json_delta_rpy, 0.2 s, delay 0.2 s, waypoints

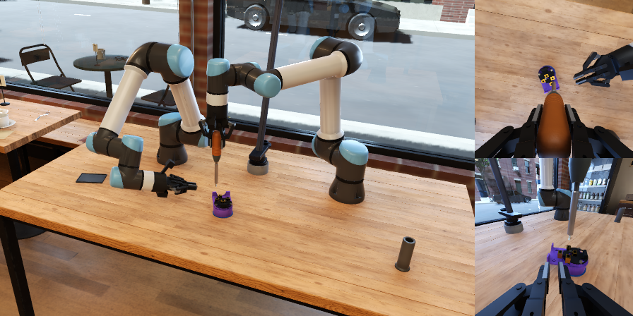R 427 -144 864, -61 75 -26, 77 64 1, 13. L 397 -49 1056, -1 0 -100, 17 -98 0, 35. Camera 1699 485 1664, -85 -30 -43, -35 94 4

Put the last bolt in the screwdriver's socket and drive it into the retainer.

{"right": {"position": {"x": -4.0, "y": -57.6, "z": 29.2}, "rotation": {"roll": -13.2, "pitch": -17.6, "yaw": 5.4}, "grip": 0.51}, "left": {"position": {"x": -1.8, "y": 19.5, "z": -46.7}, "rotation": {"roll": -0.8, "pitch": -0.3, "yaw": 0.1}, "grip": 0.29}}
